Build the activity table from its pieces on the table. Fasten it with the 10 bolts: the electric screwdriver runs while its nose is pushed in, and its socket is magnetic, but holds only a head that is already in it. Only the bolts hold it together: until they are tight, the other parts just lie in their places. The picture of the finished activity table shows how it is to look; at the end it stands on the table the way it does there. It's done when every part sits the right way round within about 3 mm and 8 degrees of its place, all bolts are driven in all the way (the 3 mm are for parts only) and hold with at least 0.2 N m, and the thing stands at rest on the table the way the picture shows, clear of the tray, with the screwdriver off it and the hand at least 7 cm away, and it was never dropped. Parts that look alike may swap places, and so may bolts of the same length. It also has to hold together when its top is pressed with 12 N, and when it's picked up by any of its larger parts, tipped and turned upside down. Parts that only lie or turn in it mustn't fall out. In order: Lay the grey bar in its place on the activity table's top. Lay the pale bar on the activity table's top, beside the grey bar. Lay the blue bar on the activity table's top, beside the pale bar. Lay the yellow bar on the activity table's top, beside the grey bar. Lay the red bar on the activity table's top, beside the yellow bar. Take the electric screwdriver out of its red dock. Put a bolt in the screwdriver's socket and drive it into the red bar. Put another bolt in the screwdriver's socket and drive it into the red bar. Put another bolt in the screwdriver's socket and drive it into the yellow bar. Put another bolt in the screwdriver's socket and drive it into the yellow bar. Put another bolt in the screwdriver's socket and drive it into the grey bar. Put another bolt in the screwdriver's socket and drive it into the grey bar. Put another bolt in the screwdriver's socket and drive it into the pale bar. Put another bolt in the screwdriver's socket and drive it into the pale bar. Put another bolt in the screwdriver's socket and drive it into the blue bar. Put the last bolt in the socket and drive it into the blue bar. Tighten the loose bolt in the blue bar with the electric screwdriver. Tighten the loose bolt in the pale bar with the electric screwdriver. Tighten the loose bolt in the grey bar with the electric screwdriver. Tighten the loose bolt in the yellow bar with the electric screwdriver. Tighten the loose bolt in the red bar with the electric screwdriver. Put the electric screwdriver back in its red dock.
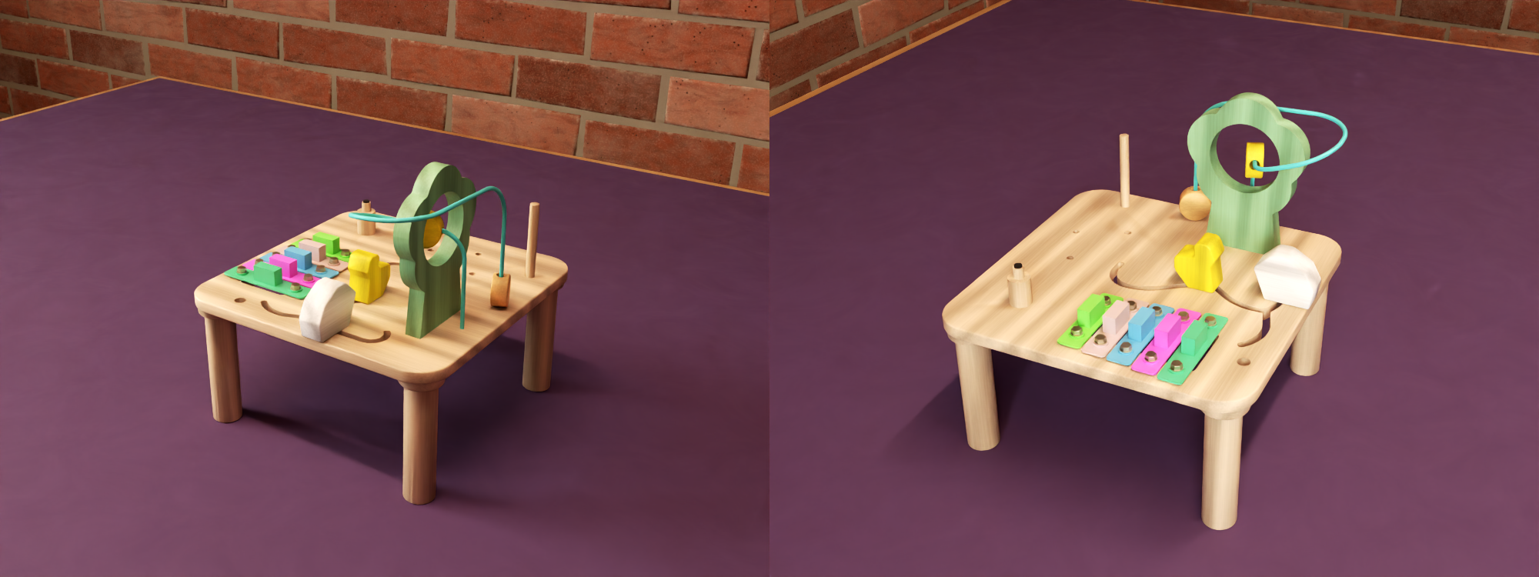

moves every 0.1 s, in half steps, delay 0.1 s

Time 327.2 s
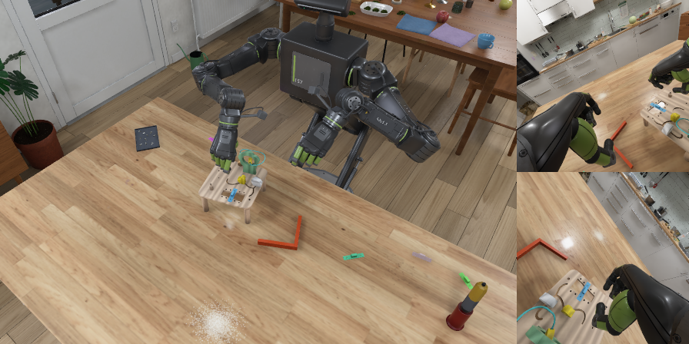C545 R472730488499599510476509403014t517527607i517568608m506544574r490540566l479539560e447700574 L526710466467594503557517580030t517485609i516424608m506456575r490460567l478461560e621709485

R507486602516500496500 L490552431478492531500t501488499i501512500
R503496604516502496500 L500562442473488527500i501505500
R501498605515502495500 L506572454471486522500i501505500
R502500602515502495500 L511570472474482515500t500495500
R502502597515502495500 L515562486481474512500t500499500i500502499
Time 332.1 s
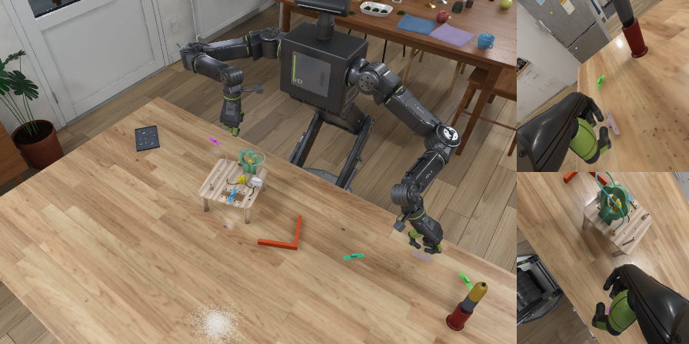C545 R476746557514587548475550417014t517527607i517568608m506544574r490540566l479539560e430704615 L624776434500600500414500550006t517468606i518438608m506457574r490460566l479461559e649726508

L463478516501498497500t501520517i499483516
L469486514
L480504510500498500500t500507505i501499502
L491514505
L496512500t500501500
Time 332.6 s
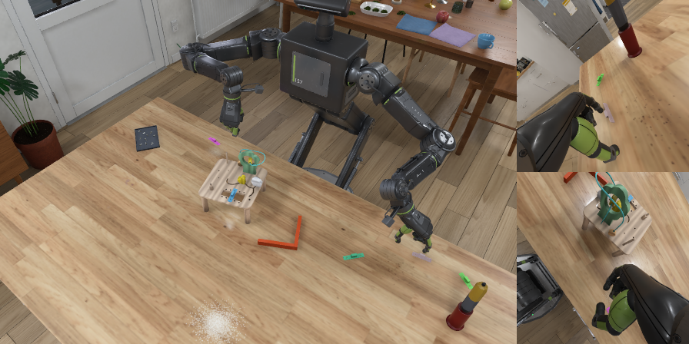C545 R476746557514587548475550417014t517527607i517568608m506544574r490540566l479539560e430704615 L616774437501600500413501549047t517496624i515411625m506457574r490460566l479461559e645729506

L496506497t499502500
L496500496
L495496494
L494496492
L494498492
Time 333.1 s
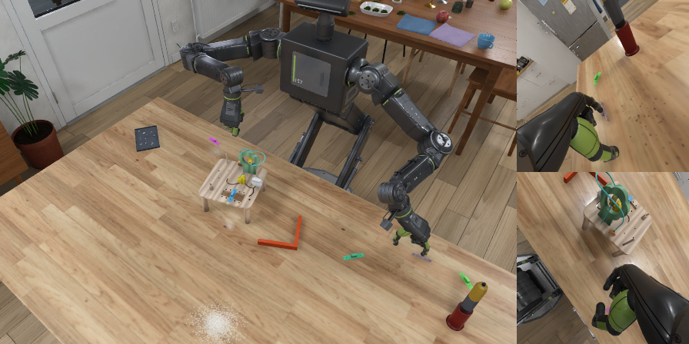C545 R476746557514587547475550417014t517527607i517568608m506544574r490540566l479539560e430704615 L615776436501600500413501548048t516497625i515410625m506457574r490460566l479461559e643731506

L495500494
L495500494
L495502494
L496504493
L496504496
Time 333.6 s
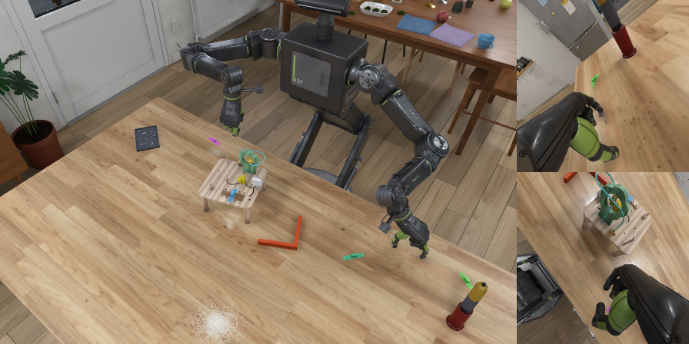C545 R476746557514587547475550417014t517527607i517568608m506544574r490540566l479539560e430704615 L614776433501600500412501548049t515497625i515410625m506457574r490460566l479461559e641732504

L496498497
L496488497
L504480496t500495496i500508490
L515480495t501490488i501512482
L531486495t501489483i501510484
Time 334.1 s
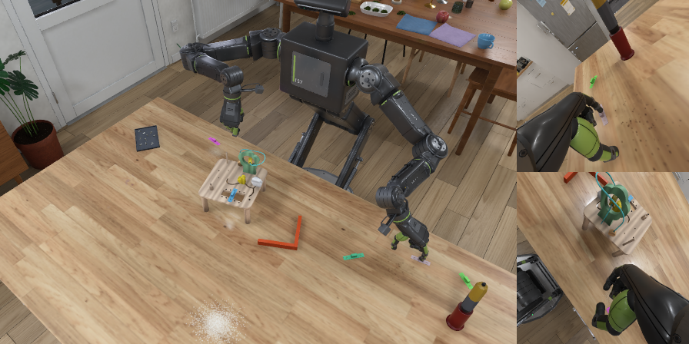C545 R476746557514587548475550417014t517527607i517568608m506544574r490540566l479539560e430704615 L613775431501600500413501548046t516495624i515413624m506457574r490460566l479461559e639732503

L545498495t500491486i501508491
L545506495t500490492i501510498
L532512497t500490498i500505500
L520510499t500496499i500505500
L507504501i500502500
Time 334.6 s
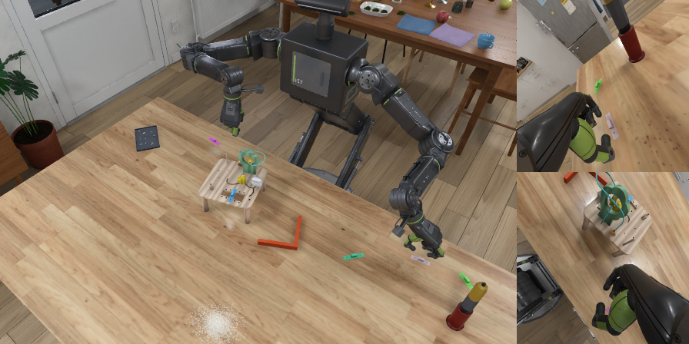C545 R476746557514587547475550417014t517527607i517568608m506544574r490540566l479539560e430704615 L623776430501600500413500548020t517478606i517430608m506457574r490460566l479461559e644729505

Lt500501500
Lt501498500i500501500
Lt501500500i500502500
Lt500494498i501507497m500500498r500500498l500500499
Lt501489496i502511495m500500497r500500497l500500497
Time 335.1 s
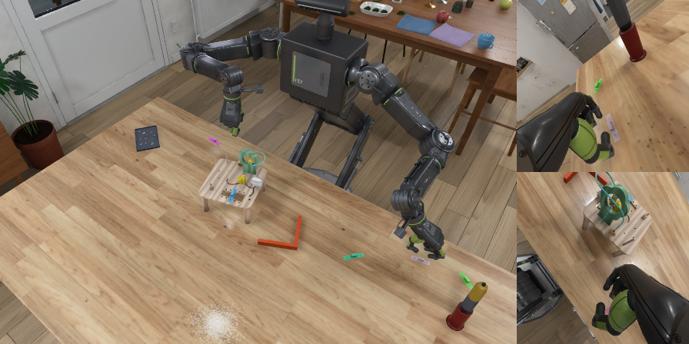C545 R476746557514587548475550417014t517527607i517568608m506544574r490540566l479539560e430704615 L624777429501600500413501548016t517476606i517433608m506457574r490460566l479461559e644729505

Lt500498501i500498501m500500501r500500501l500500501
Lm500500502
hold
hold
Lt500501500
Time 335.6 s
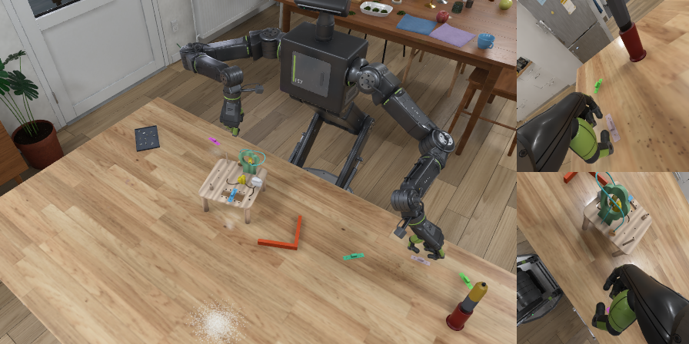C545 R476746557514587548475550417014t517527607i517568608m506544574r490540566l479539560e430704615 L624777429501600500413501548014t517473607i517433608m506457574r490460566l479461560e644729505

hold
L499500503
L500510500
L500520500
L500522500e497504499
L500518500
L500508500
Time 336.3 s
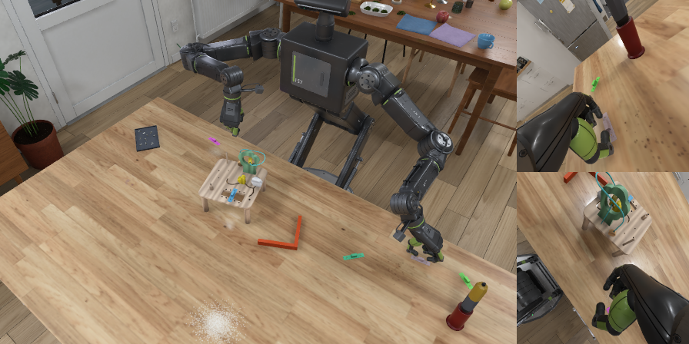C545 R476746557514587548475550417014t517527607i517568608m506544574r490540566l479539560e430704615 L624781429501600500413501548014t517473607i517433608m506457574r490460566l479461560e644730506

hold
hold
Lt500495500i500505500
hold
Li500505500
Li501505500
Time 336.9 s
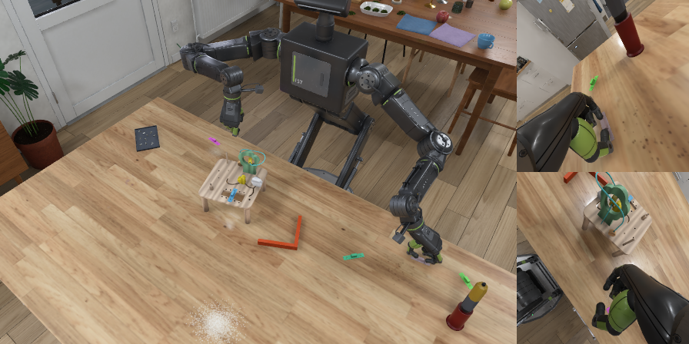C545 R476746557514587547475550417014t517527607i517568608m506544574r490540566l479539560e430704615 L624782429501600500413501548009t517470607i518436608m506457574r490460566l479461560e643730505

Lt500499500i501505500
Lt500502499i500501499
Lt500499498i500502498m500500498r500500498l500500498
Lt501497498i501503497m500500497r500500497
Lm500500497l501500497
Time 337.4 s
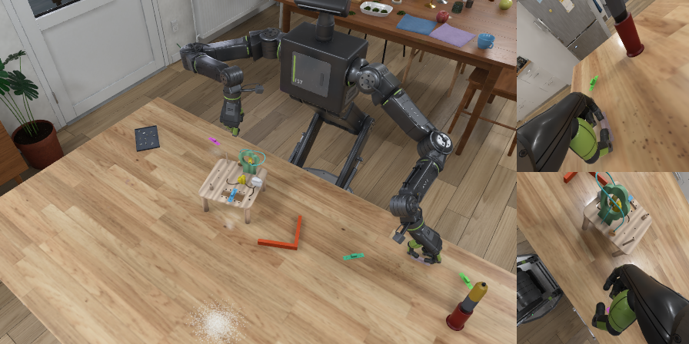C545 R476746557514587548475550417014t517527607i517568608m506544574r490540566l479539560e430704615 L624782429501600500413501548007t517470606i518439608m506457574r490460566l479461559e643730505

Lt501496499i501505499m500500497r500500497
Lm500500497r500500497l501500498
Lm500500497l500500498
Lm500500497r500500497l500500498
Lm500500497l500500498
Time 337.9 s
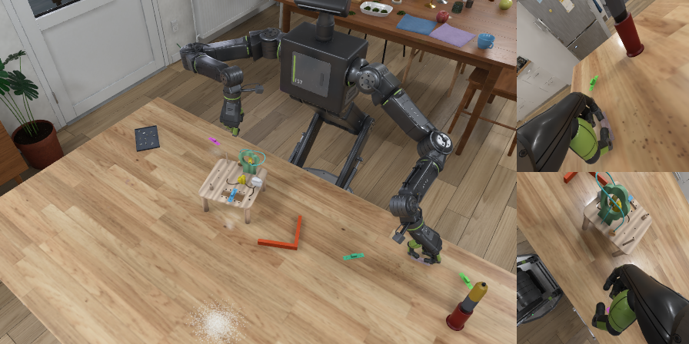C545 R476746557514587547475550417014t517527607i517568608m506544574r490540566l479539560e430704615 L624782429501600500413501548005t518468606i519440608m506457569r491460561l479460556e643730505

Lm500500497r500500497l500500498
Lm500500497l500499498
Li501505497r499499498l500499498
Lm500499498
Ll500499499
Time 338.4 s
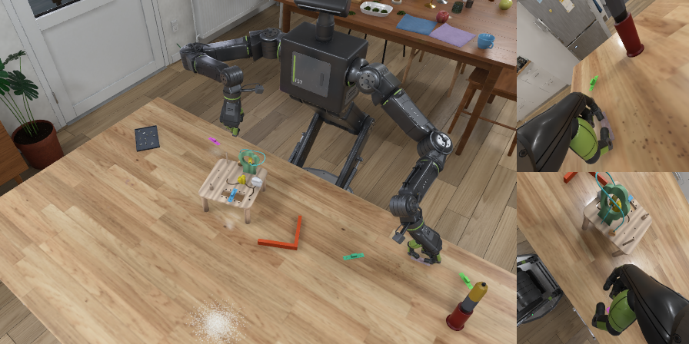C545 R476746557514587548475550417014t517527607i517568608m506544574r490540566l479539560e430704615 L624782429501600500413501548005t518468606i519440608m506456564r490460557l479459552e643730505

Lm500499499r500499499
Ll500499499
Lr500498499
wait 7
L499494503
L496476502502504504500
L494452501505508509500i500506497
L493426504506510512500
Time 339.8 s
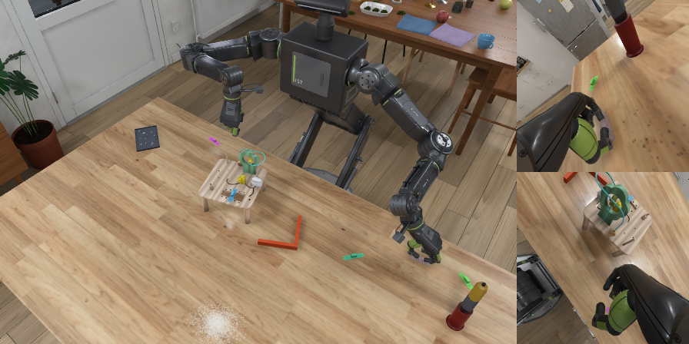C545 R476746557514587548475550417014t517527607i517568608m506544574r490540566l479539560e430704615 L624781429500600501413499549006t518468606i519440608m506455563r490457556l478458551e644730505

L491410505507514514500
L486402507508518516500t499497498
L478402509509520518500
L459410516509522518500
L436420523509526518500
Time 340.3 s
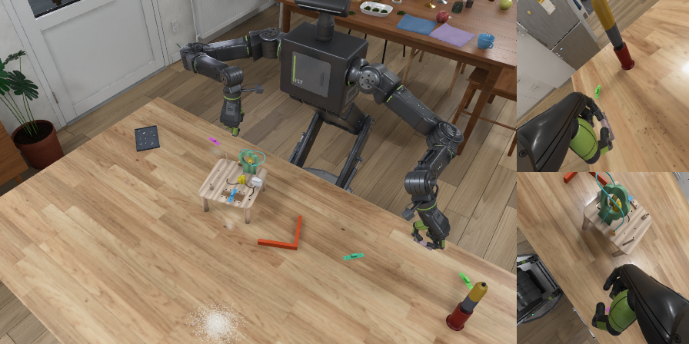C545 R476746557514587548475550417014t517527607i517568608m506544574r490540566l479539560e430704615 L620758430487599509422484560006t518468606i518440608m506455563r490457556l478458551e648720504

L414448530506526517500e484492481
L404476531505524515500e481496480
L400492533505524515500e479498481
L397498536505524513500
L400498537504524512500e468512480
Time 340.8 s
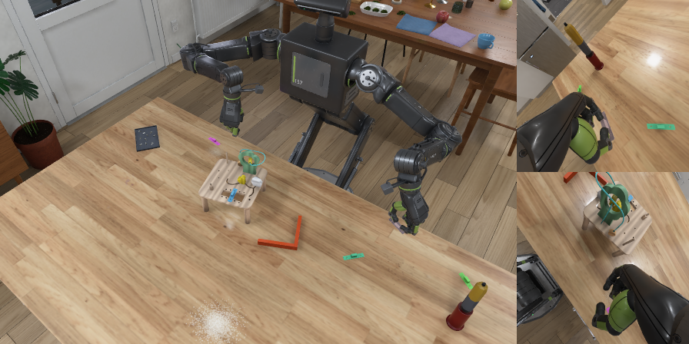C545 R476746557514587547475550417014t517527607i517568608m506544574r490540566l479539560e429705615 L597747437476595519441470575006t518468606i518440608m506455563r490457556l478458551e644718500

L401498534504524512500e465508480
L403496533501524511500
L401496534500524509500e457508477
L401498534499524507500
L402496532499526507500
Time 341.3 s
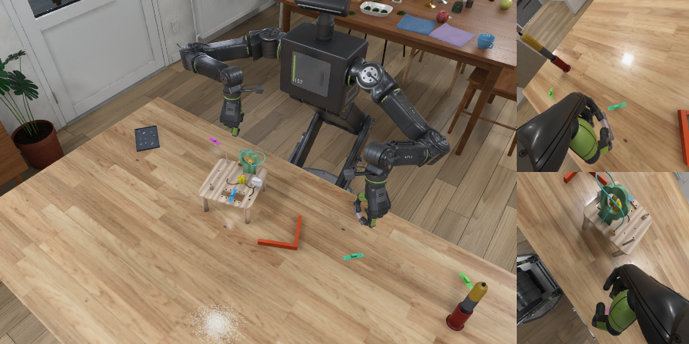C545 R476746557514587548475550417014t517527607i517568608m506544574r490540566l479539560e430704615 L570747447473592527463464585005t518468606i518440608m506455563r490457556l478458551e634721494

L400498533498526505500
L398494533496526504500
L396496534496526504500e429512480
L396498534495526503500
L397496536492524502500
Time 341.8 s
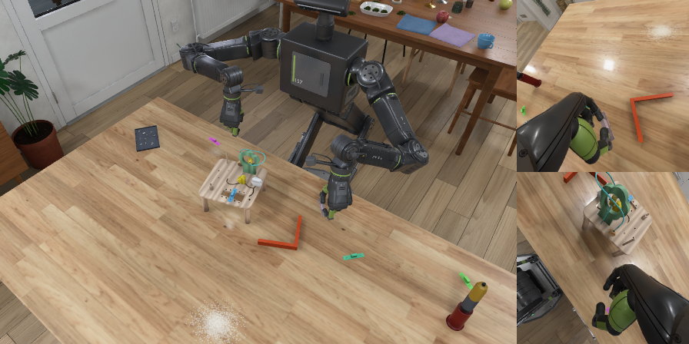C545 R476746557514587548475550417014t517527607i517568608m506544574r490540566l479539560e430704615 L543746455476592531486465592005t518468606i518440608m506455563r490457556l478458551e616726488

L399494535491524500500
L401496534490524498500
L403496533488524499500
L403498533487522497500
L401498534485522496500
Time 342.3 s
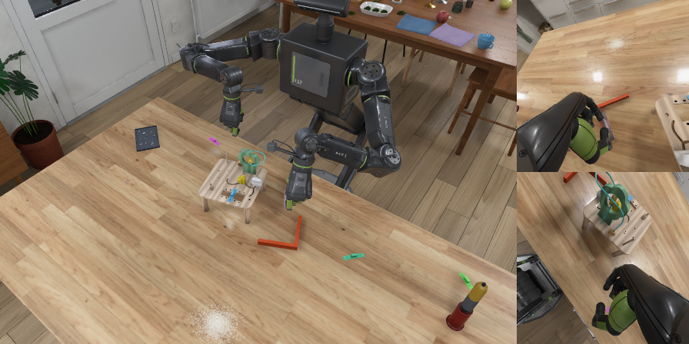C545 R476746557514587547475550417014t517527607i517568608m506544574r490540566l479539560e430704615 L515746464484594529507472596005t518468606i518440608m506455563r490457556l478458551e594727486

L401496534485520496500
L405498534484518495500e419480512
L403500538481518494500
L402500541479516495500t500498499
L405504539479514495500
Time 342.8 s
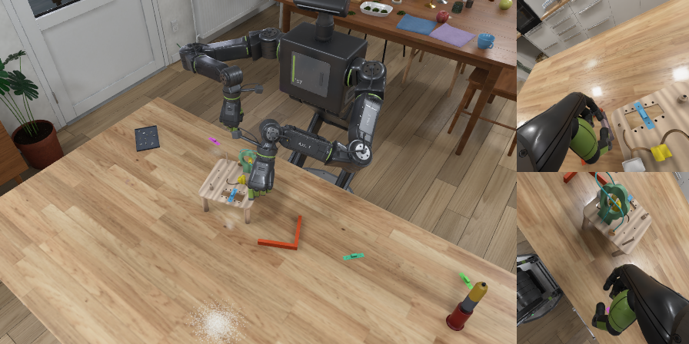C545 R476746557514587547475550417014t517527607i517568608m506544574r490540566l479539560e430704615 L489747472494598517524485596005t518468606i518440608m506455563r490457556l478458551e570723489

L416506533479512495500
L442518523484510495500
L471530510487506497500
L494522501493502499500
R504498500 Lt499497498
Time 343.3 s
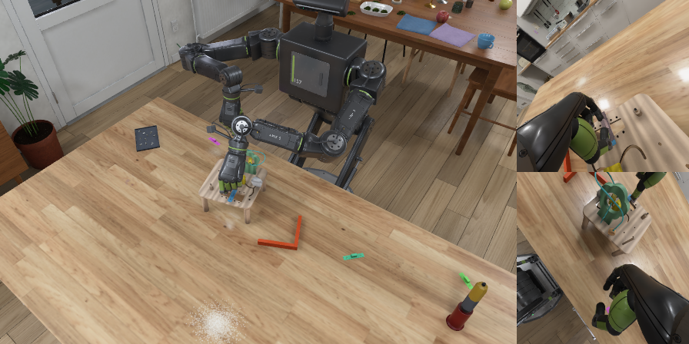C545 R475746557514587547475549417014t517527607i517568608m506544574r490540566l479539560e430704615 L470751479500600501534499594005t518468606i518440608m506455563r490457556l478458551e553721497

L503498501
hold
hold
Lt500498499i501506497
hold
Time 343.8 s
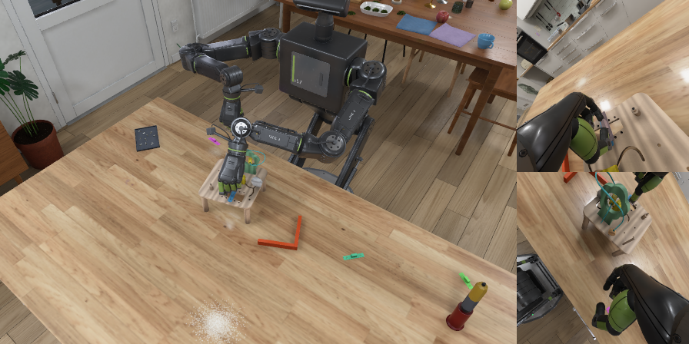C545 R476746557514587547475549417014t517527607i517568608m506544574r490540566l479539560e429704615 L469752479501600500534500594005t517468606i518440608m506455563r490457556l478458551e553721497

hold
hold
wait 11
L503504501499502503500
L500516504500502504500
L501522506500502504500
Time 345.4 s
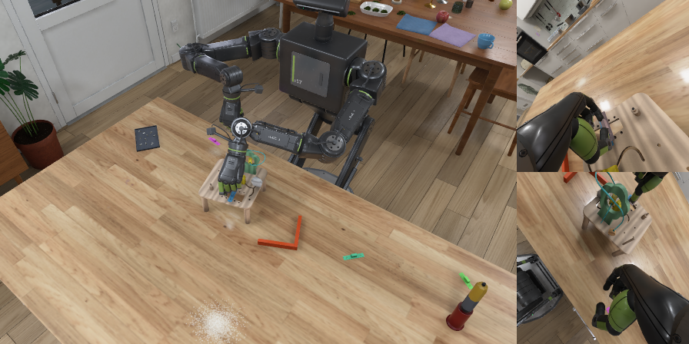C545 R476746557514587547475549417014t517527607i517568608m506544574r490540566l479539560e430704615 L469752479500600500535500594005t517468606i518440608m506455563r490457556l478458551e553722497

L501518506
L502514504
L503508501
hold
L504500498
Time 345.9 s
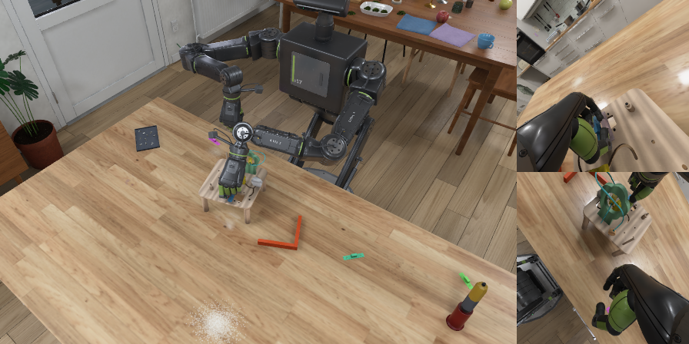C545 R476746557514587547475549417014t517527607i517568608m506544574r490540566l479539560e430704615 L469758480498600500535501594005t517468606i518440608m506455563r490457556l478458551e554725497

hold
hold
L506500499
hold
L506500499
hold
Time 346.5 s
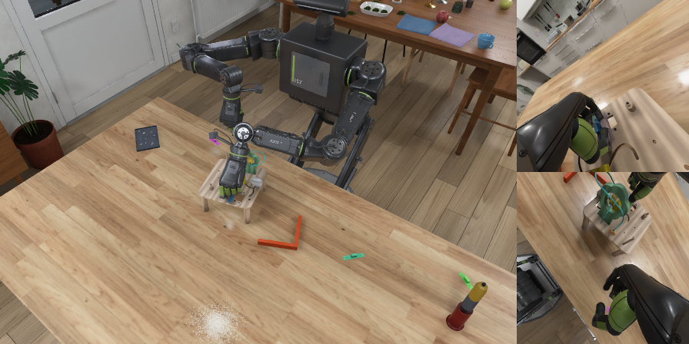C545 R476746557514587547475549417014t517527607i517568608m506544574r490540566l479539560e430704615 L469758479498600500535501594005t518468606i518440608m506455563r490457556l478458551e555725497

hold
hold
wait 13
L504502500
hold
L503502501i501504498
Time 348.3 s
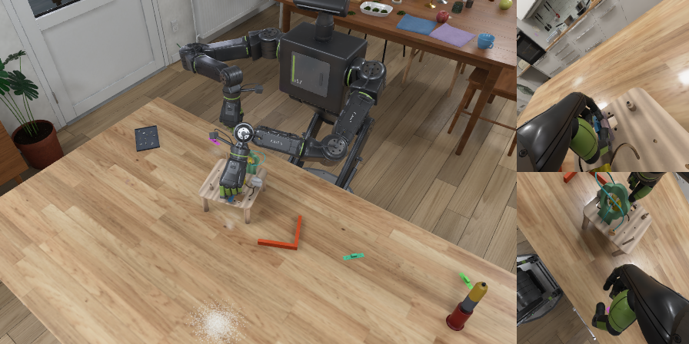C545 R476746557514587547475549417014t517527607i517568608m506544574r490540566l479539560e430704615 L470758479498600500535501594005t518468606i518440608m506455563r490457556l478458551e555725497

Lt500499499i500502499
Lt500501500i500499500
Lt500503500i500497500
Lt499506500i499495500
Lt499506501i499494500m500501505r500502503l500501501
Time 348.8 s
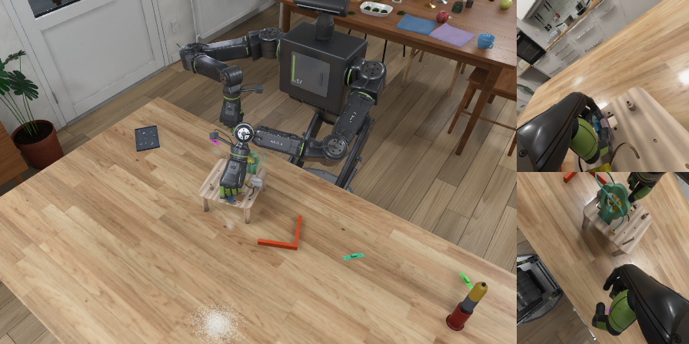C545 R476746557514587547475549417014t517527607i517568608m506544574r490540566l479539560e430704615 L470758479498600500535501594008t518469606i518438608m506455563r490457556l478458551e555725497

Lt500503500i499494500m500500506r500502506l501502505
Lm500500506r500502506l500502504
Lm500500506r500500503l501502504
L503494501t500499500i500501500m500501505r500500502l501502503e500492496
L503490501r500500502
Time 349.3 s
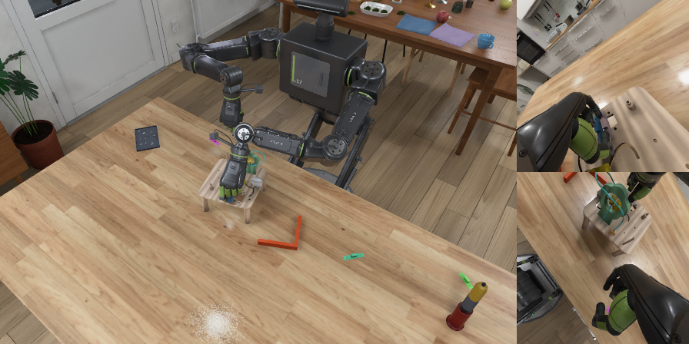C545 R476746557514587547475549417014t517527607i517568608m506544574r490540566l479539560e430704615 L470758479498600500535501594016t517474606i517431607m506456570r490460562l478461555e555725497

L502484499t500498500r500500503l500499503
L503478501t500496499i500503499m500500499r500500501l500499500
L506478499t500495499i500504499m500500497r500500497l500499498
L511480495t500501500i500500501m500500501r500500501l500500501
L509486495
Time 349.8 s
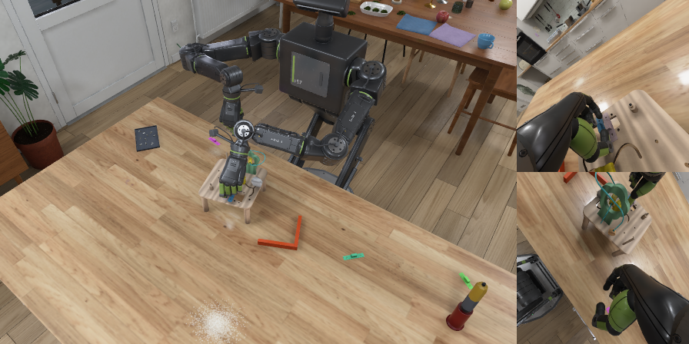C545 R476746557514587547475549417014t517527607i517568608m506544574r490540566l479539560e429704615 L470755479498600500535501594010t517470606i518434607m506457572r490460564l479461558e555723496

L506492499i500498501r500500502l500500502
Lr500500501l500500501
hold
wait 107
Lt500501500
L504484498
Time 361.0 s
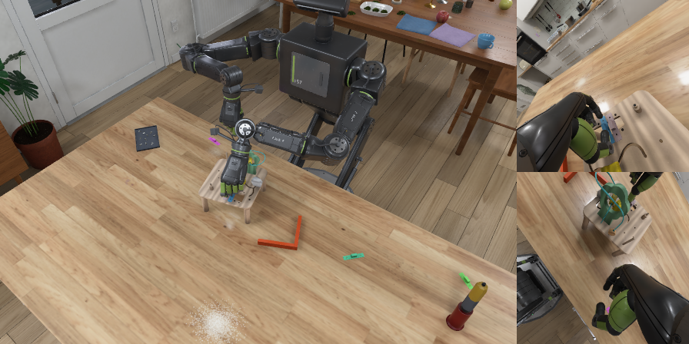C545 R476746557514587547475549417014t517527607i517568608m506544574r490540566l479539560e429704615 L471753479498600500535501594013t517473606i518433608m506457574r490460566l479461560e556722495

L507464496503498501500
L522454478508492503500
L545462451519484506500
L564472432524480508500
L574478429528478511500e557494471
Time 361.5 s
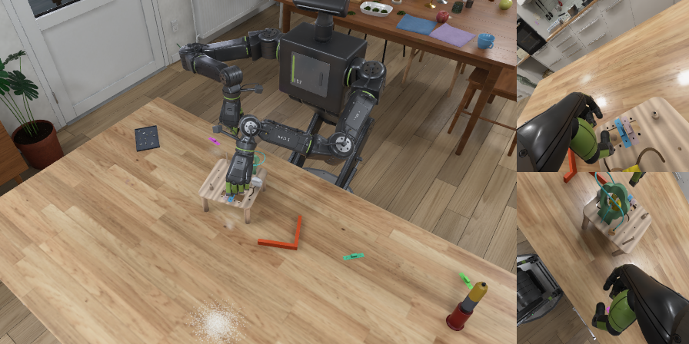C545 R475746557514587547475549417014t517527607i517568608m506544574r490540566l479539560e429704615 L477745472495599509528493596014t517474606i518433608m506457574r490460566l479461560e559720493

L579484431530480512500
L587490432530482514500
L594494437529484517500
L597492444528488520500
L599492452529490521500
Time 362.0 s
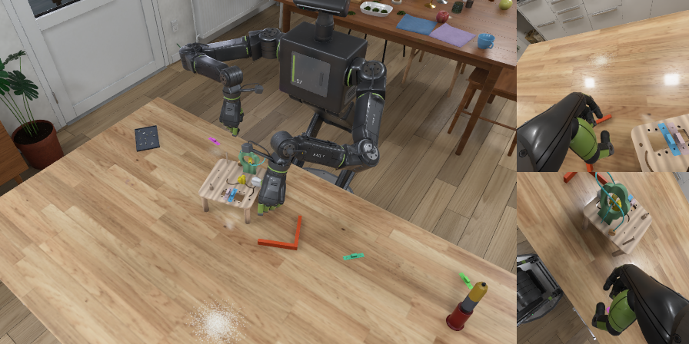C545 R476746557514587547475550417014t517527607i517568608m506544574r490540566l479539560e430704615 L499742455478592533514469594014t517474606i518433608m506457574r490460566l479461560e577721486

L601492456528490524500
L601494465525492528500
L603500473522492529500e599520510
L607504477519490529500
L611506480516488528500
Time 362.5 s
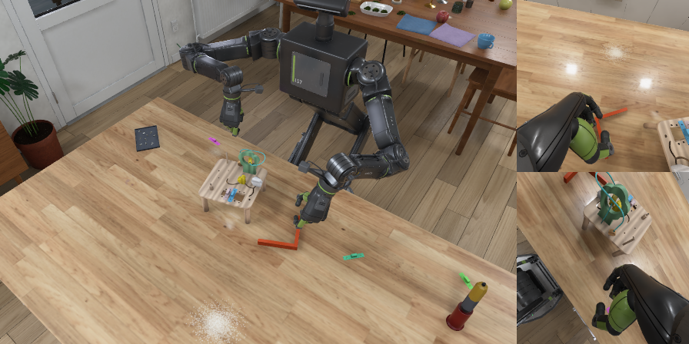C545 R476746557514587547475550417014t517527607i517568608m506544574r490540566l479539560e430704615 L526740445454573550516452586014t517474606i518433608m506457574r490460566l479461560e602726486

L610508478511486526500
L605508476506484521500
L602510475501482515500
L599514475496480511500
L596518472491482505500
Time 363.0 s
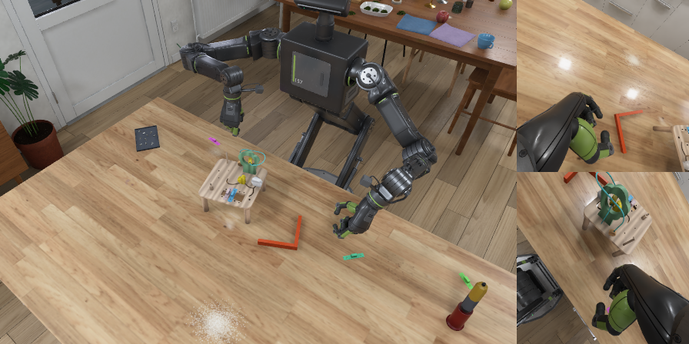C545 R476746557514587547475550417014t517527607i517568608m506544574r490540566l479539560e430704615 L554743438434559545514450585014t517474606i518433608m506457574r490460566l479461560e628730495

L595522466487484500500
L596524463484484495500
L597526462482486487500
L594526464479490481500
L589526464479492477500
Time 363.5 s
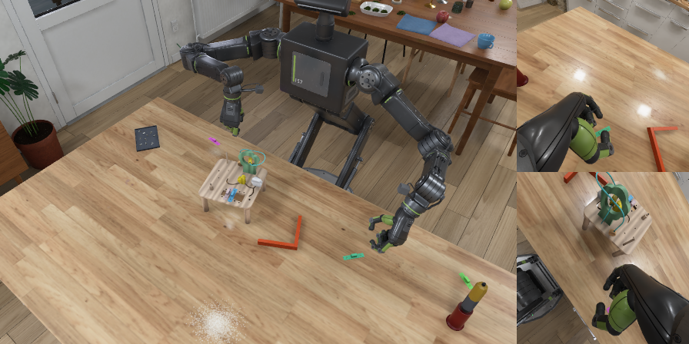C545 R476746557514587547475550417014t517527607i517568608m506544574r490540566l479539560e430704615 L579750427431567527499462593014t517474606i518433608m506457574r490460566l479461560e643728504

L585526464479494472500
L583522465481494471500
L588520465480496470500
L587520467482496469500
L588522471486496467500
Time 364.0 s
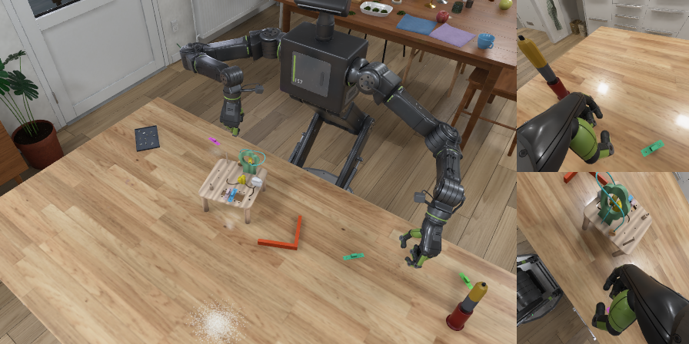C545 R476746557514587548475550417014t517527607i517568608m506544574r490540566l479539560e430704615 L604757416450586510488481598014t517474606i518433608m506457574r490460566l479461560e649724507

L589526477490496467500
L593526480492494466500
L595526484493494468500
L597528493495492469500
L598530504498490470500e519480511
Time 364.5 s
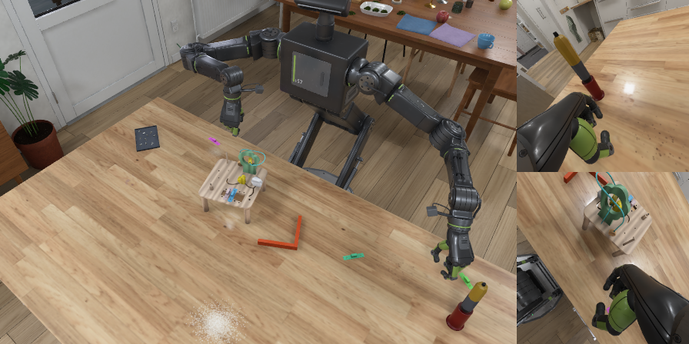C545 R476746557514587547475550417014t517527607i517568608m506544574r490540566l479539560e430704615 L630765410477597501480494598014t517474606i518433608m506457574r490460566l479461560e651720508

L595526510499490471500
L593524511500492473500
L569526508500494482500
L538534503502496490500
L512528501500498496500
